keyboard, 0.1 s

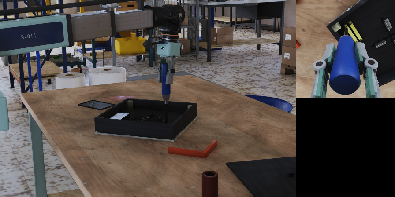R 52 367 1713, -12 99 -8, -61 0 79, 31. Base. Camera 583, -1 25 97, 100 2 0

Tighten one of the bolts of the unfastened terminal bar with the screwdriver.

> f1 x10
